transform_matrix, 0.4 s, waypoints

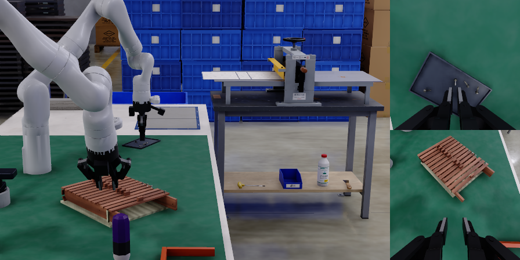R 389 -288 171, 0 50 -86, 100 0 0, 28. L 412 686 42, 0 0 -100, 3 -100 0, 8. Camera 585 -1731 669, 2 97 -24, 100 -2 0
right matrix: 0.000 1.000 0.000 0.389 0.864 0.001 0.503 -0.288 0.503 0.000 -0.864 0.171; gripper: 0.028
left matrix: 1.000 0.031 0.000 0.412 0.031 -1.000 -0.002 0.686 -0.001 0.002 -1.000 0.042; gripper: 0.008

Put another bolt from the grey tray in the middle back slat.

right matrix: 0.000 1.000 0.000 0.389 0.864 0.000 0.503 -0.288 0.503 0.000 -0.864 0.171
left matrix: 1.000 0.031 0.001 0.415 0.031 -1.000 0.000 0.686 0.001 0.000 -1.000 0.029; gripper: 0.009
